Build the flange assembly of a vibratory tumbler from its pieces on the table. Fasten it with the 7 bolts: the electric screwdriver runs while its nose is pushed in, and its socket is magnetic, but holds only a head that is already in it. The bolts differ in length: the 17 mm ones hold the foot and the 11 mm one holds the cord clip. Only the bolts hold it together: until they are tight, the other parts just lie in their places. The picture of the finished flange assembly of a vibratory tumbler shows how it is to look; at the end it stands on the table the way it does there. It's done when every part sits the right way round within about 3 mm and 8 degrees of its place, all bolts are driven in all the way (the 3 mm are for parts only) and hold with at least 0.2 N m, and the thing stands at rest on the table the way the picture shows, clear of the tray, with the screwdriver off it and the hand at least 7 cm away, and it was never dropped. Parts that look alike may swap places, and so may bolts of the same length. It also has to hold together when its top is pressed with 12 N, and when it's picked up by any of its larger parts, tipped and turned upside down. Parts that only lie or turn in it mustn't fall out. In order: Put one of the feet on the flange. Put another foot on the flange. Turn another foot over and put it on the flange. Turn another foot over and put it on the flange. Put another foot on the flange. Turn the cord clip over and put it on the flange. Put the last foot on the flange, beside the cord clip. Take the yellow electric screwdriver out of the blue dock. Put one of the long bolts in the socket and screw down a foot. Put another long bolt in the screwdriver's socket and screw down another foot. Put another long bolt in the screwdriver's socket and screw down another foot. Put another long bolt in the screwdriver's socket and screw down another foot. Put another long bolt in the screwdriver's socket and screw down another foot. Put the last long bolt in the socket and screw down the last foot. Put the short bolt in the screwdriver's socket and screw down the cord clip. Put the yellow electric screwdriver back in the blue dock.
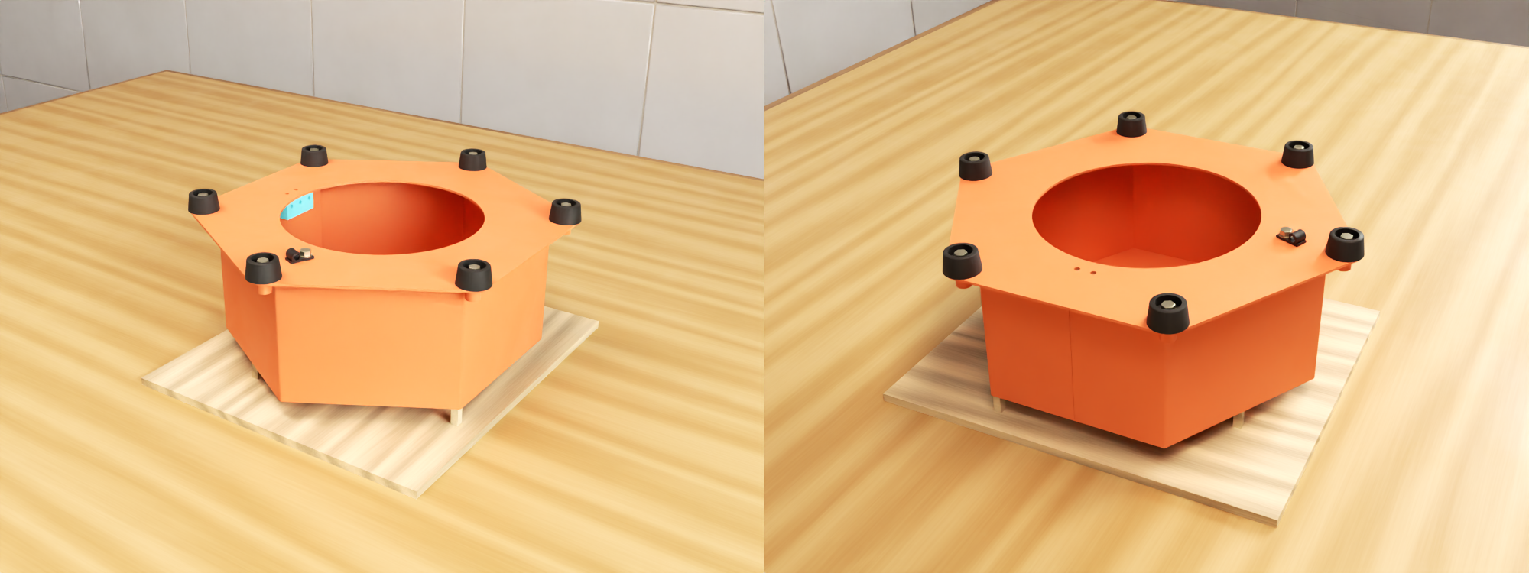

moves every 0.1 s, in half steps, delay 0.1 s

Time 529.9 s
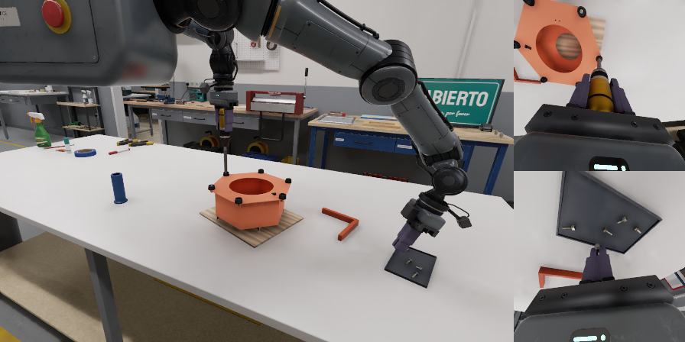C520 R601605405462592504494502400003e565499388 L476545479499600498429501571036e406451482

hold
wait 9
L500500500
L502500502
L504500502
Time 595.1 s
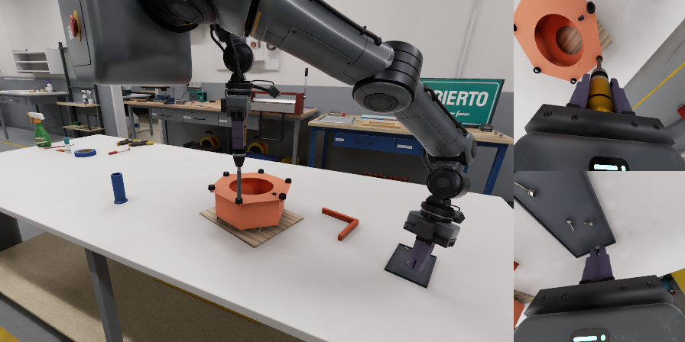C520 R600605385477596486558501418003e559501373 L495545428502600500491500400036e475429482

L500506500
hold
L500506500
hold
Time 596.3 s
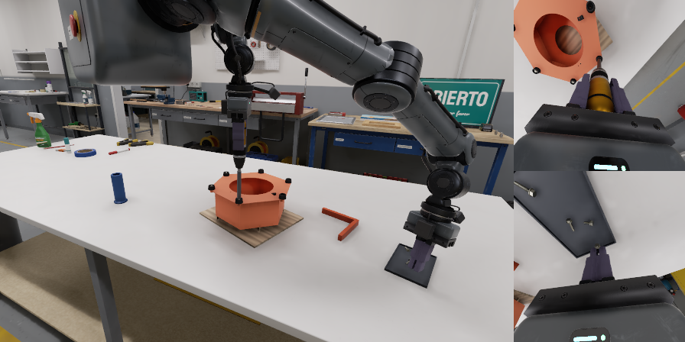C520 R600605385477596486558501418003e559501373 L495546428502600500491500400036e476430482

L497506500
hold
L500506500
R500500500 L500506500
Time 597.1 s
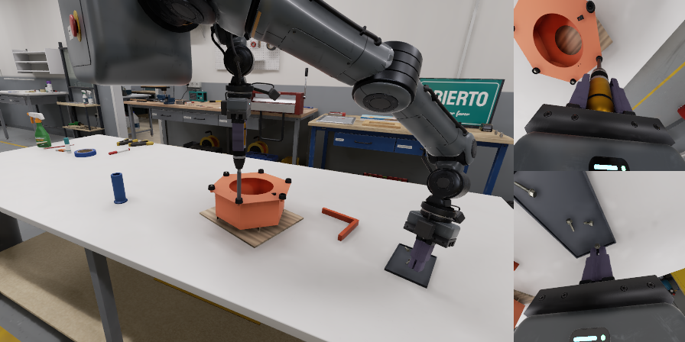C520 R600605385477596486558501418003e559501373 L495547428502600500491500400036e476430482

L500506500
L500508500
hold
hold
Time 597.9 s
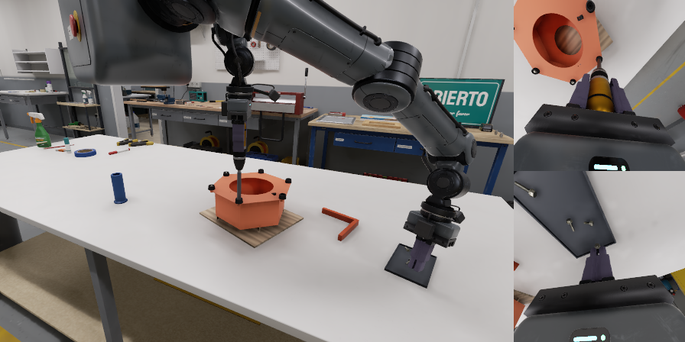C520 R600605385477596486558501418003e559501373 L495547428502600500492500400036e476431482

L499508498
hold
hold
hold
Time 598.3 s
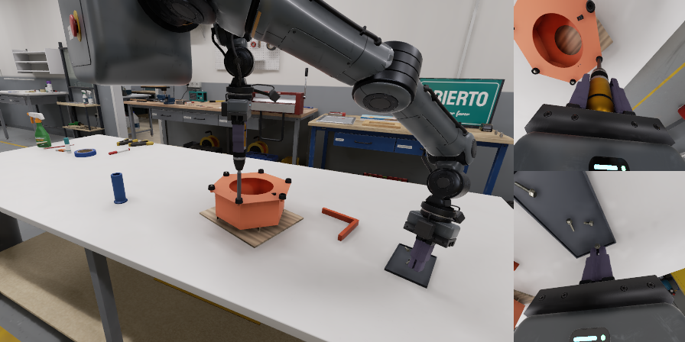C520 R600605385477596486558501418003e559501373 L495547427502600500492500400036e476431481

hold
hold
hold
hold
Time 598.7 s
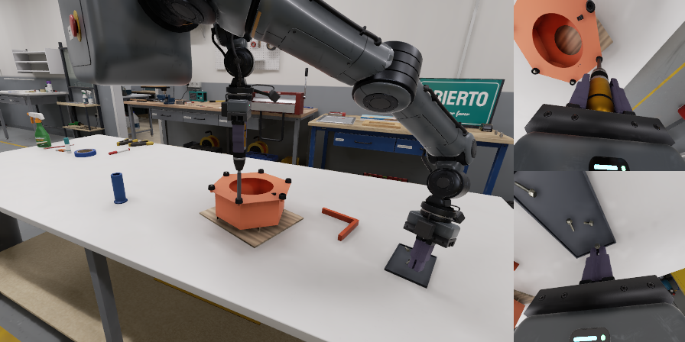C520 R600605385477596486558501418003e559501373 L495548427502600500492500400036e476431481

hold
hold
hold
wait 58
R497498505507498502500 L500496500
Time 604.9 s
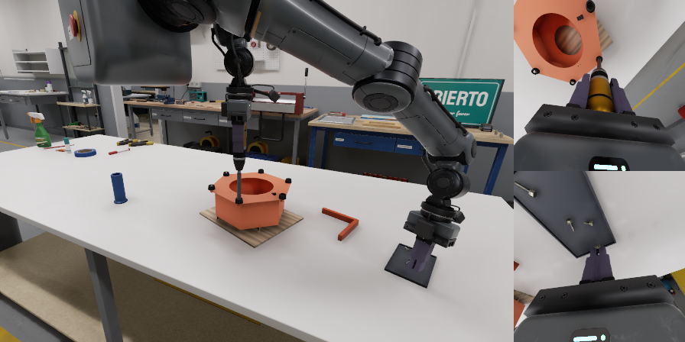C520 R600605385477596486558501418003e559501373 L495548427502600500492500400036e476431481

R489494518518498503500 L500480500
R479488537534494506500 L504458505500492500500e482472510
R467478560550488510500 L514436514500476500500
R457470579559482508500 L526438528500458500500
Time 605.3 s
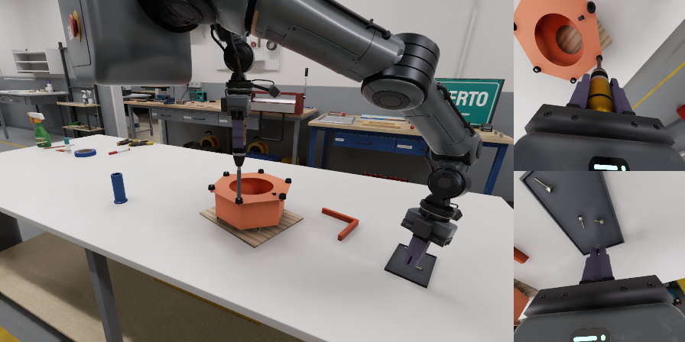C520 R597603388475597498560514421003e560499363 L495543428502600500494500400036e474428483

R449464588558476503500e494482413 L539458540500440500500
R446460591554474499500 L545476543500430500500e486500530
R446456591551474496500 L545482543501428502500
R447456589548472491500 L545482543501428502500
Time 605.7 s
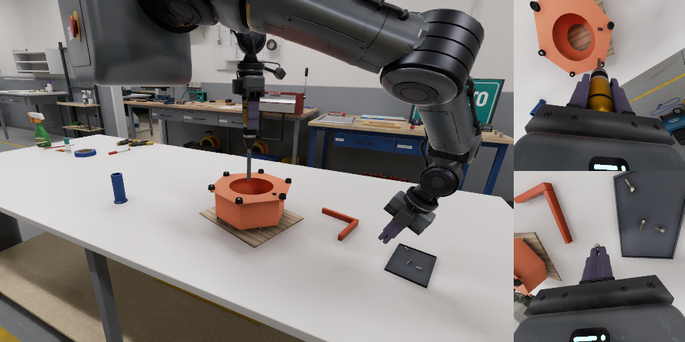C520 R587596404470590532571544444003e559495345 L502533436502600500535500406036e469425490

R448458587545472488500 L543482542500428500500
R446458588544474487500 L545480543502428499500
R446456585541476483500 L545480543502430499500e496506517
R445456584540478482500 L546480542500430500500
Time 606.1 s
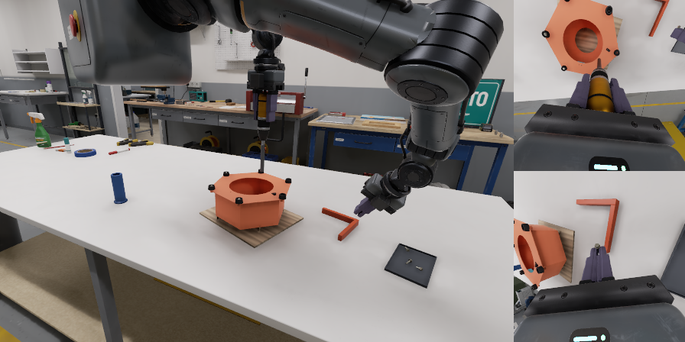C520 R576588422468578554583550477003e557495338 L510529446501600501580500440036e468427496

R447458582538478480500 L546480542500428500500
R448458584539478478500 L545480543500428500500
R448458584537480476500 L545480543502428499500e500506506
R449458585535482476500 L543480545502428499500
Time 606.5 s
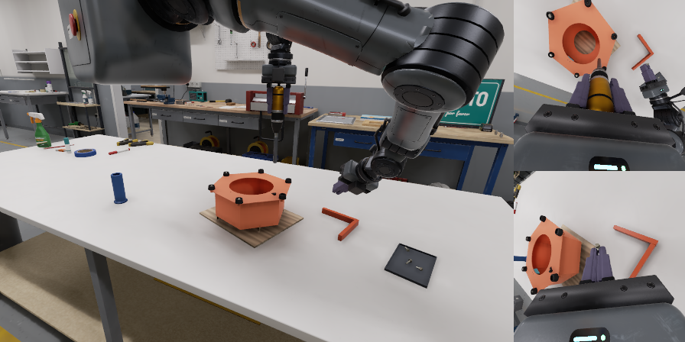C520 R564579439468565570592539506003e555497336 L519525455500600501600501490036e468430499

R449460585533484474500 L543480545500428500500
R452462583532484473500 L545480546500428500500e506508498
R454462576530486474500 L545480543500430500500e504494486
R460468568527490477500 L546478542502428499500
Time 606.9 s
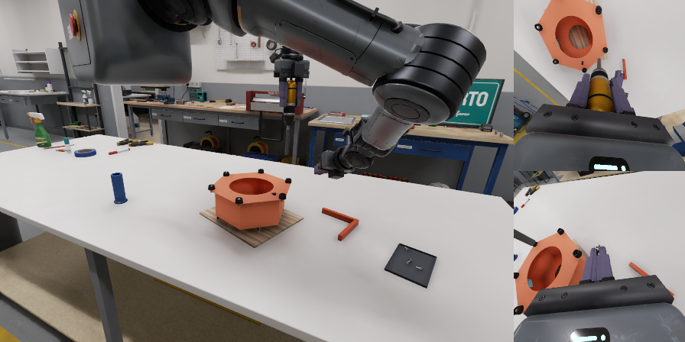C520 R553572457470551580595516525003e555501341 L528521464498600501589501545036e469432500

R467476557521492482500 L548480544502428499500e510496481
R477488544512494487500 L546482542500430500500e512496477
R489502530 L543482542500434500500
R494506518502500499500 L534494534502444499500e514512483
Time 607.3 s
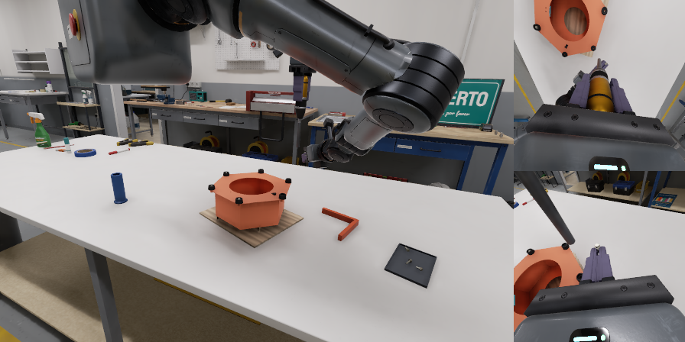C520 R546567470471542586594498533003e555505347 L538517472498600501553501585036e471431495

L525508523502458499500e511508485
R500502500 L514518514500474500500
L505520506
L501516502
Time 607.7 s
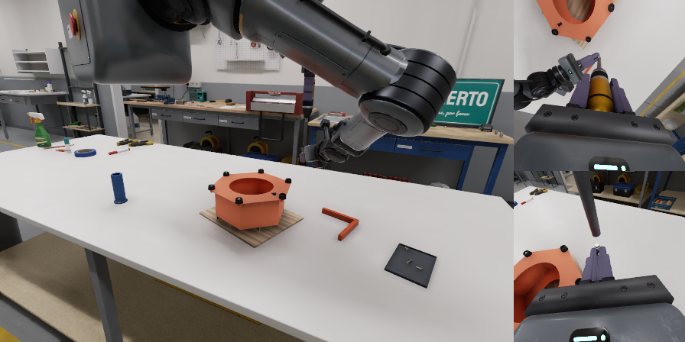C520 R545568472471542586594497533003e555506349 L544519477498600500522501598036e474434492

L500506500
L500500500
hold
hold
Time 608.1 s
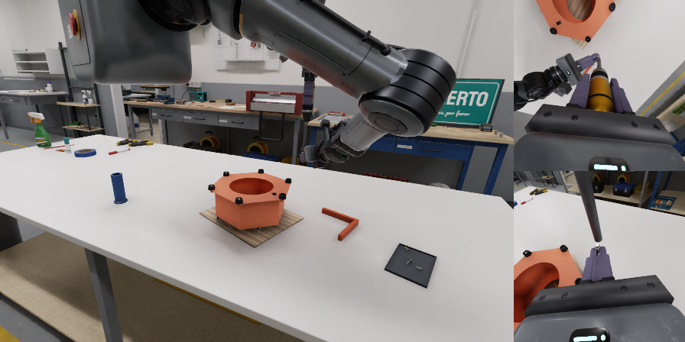C520 R545568472471542586594497533003e555507349 L544521477498600500521500598036e474435493

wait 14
L499500498
L495506497
L495508497
R500498500 L497506500e497498503
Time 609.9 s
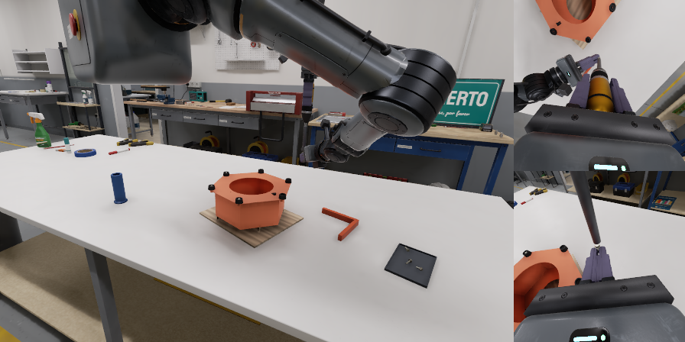C520 R545568472471542586594497533003e555507349 L543522477498600500521500598036e474436493

L500504500
L500500500
hold
hold
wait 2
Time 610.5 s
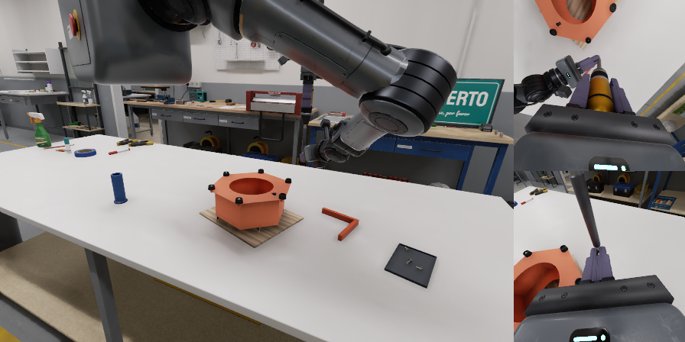C520 R545568472471542586594497533003e555506348 L543523477498600500521501598036e474436494

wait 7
L500500500
L500502500
L500502500
L501502502500502500500
L501502502500514500500
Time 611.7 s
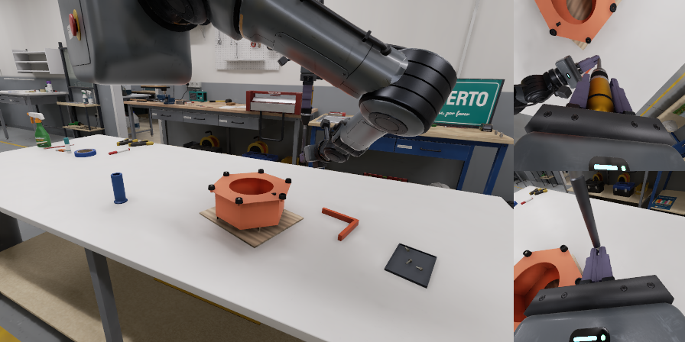C520 R545568472471542586594497533003e555506348 L543524477498600500522501598036e474436494

L500502500500528500500
L500500500500540500500
L500498500500548500500
L500498500500550500500
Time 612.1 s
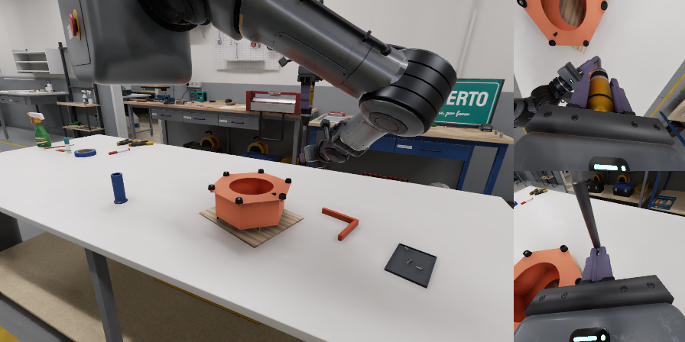C520 R545568472471542586594497533003e555506348 L543524477498600501544500590036e474435493

L502498499500548500500e497484490
L502498499500546500500
L502496499500538500500
L500498500497514500500
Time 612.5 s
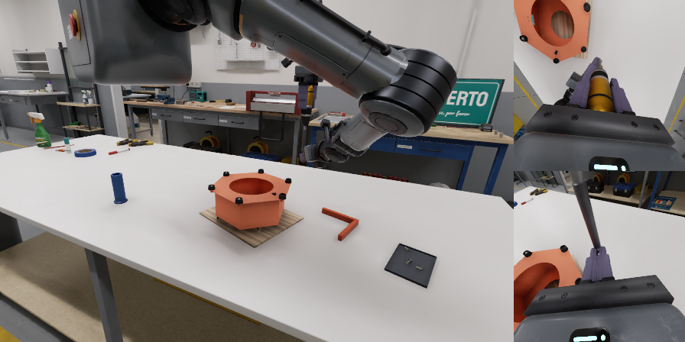C520 R545568472471542586594497533003e555507348 L543524478498600502573500568036e473432491

L500500500497496500500
hold
hold
hold
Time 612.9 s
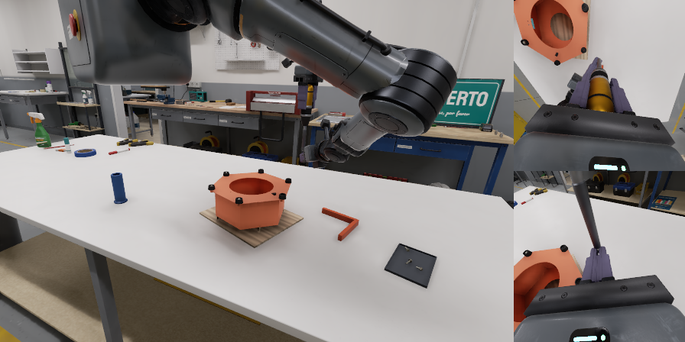C520 R545568472471542586594497533003e555506348 L543525478498600502574500567036e473432491

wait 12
R501500502500500500515 L500500500
R501500502500500500507
hold
R500500500 L502500499
hold
hold
hold
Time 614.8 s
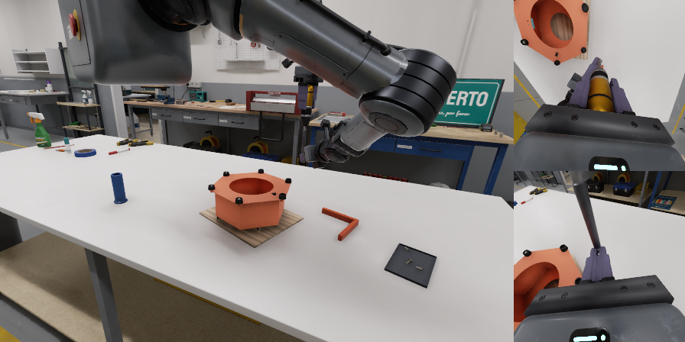C520 R545568472471542586594497533003e555507348 L543525478498600502574500568036e474432491

hold
hold
hold
hold
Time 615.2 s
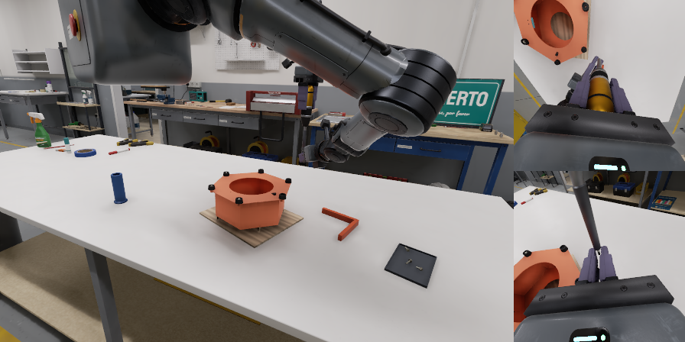C520 R545568472471542586594497533009e555507349 L543525478498600501574501567036e473433491

hold
L501496502
L500484503
L500470503
L500466500
L502470499
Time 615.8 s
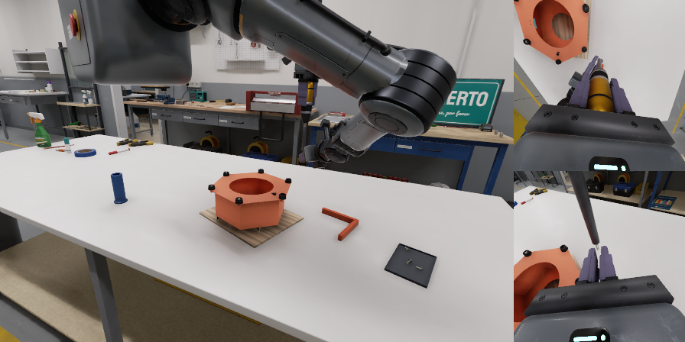C520 R545568472471542586594497533009e555507349 L543522479498600501574501567036e473431491

L502480499
hold
hold
hold
hold
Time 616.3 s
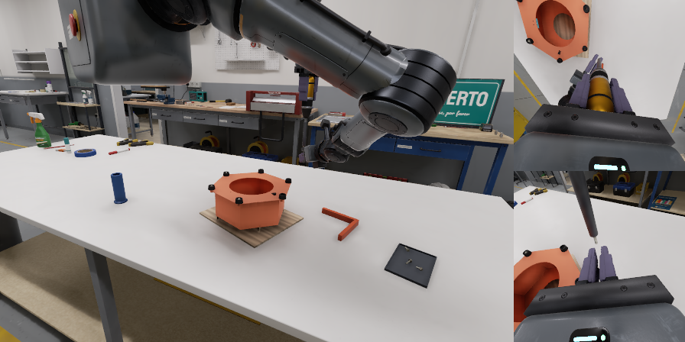C520 R545568472471542586594497533009e555507349 L543518478498600501574501568036e472429490

L500498500
hold
hold
hold
hold
hold
hold
L500498500
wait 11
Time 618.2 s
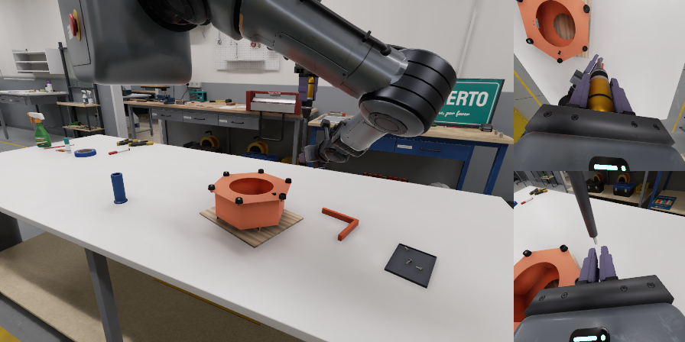C520 R545568472471542586594497533009e555507349 L543518478498600501574501567036e472429490

hold
hold
hold
hold
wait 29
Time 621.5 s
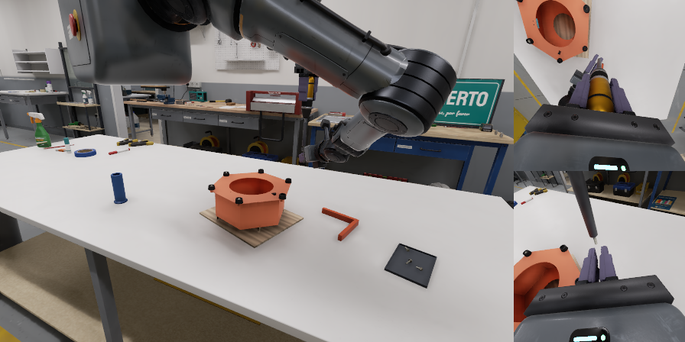C520 R545568472471542586594497533009e555507349 L543518478498600501574501567036e472429490

hold
hold
hold
hold
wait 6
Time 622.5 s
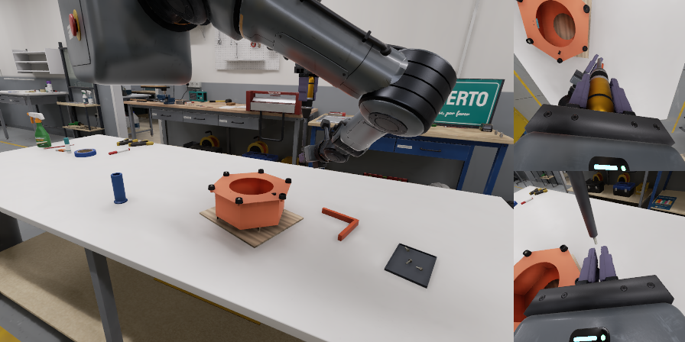C520 R545568472471542586594497533009e555507349 L543518478498600501574501567036e472429490

hold
R502498499
R508498485497502503500
R517498467493504504500 L499500498
R530514446479508510500 L495508491500504500500
R545530430466514519500 L487520485500510500500e497498503
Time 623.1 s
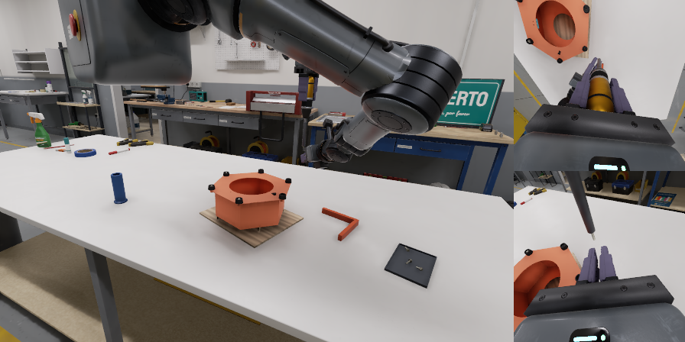C520 R547568469472544585595499532009e555505346 L543518478498600501574501567036e472429491

R556540424458518522500 L475536474500518500500
R560544423456522522500 L467548465500526500500
R559546421456524522500 L465552459500528500500
R561546417456526519500 L466550460500526500500
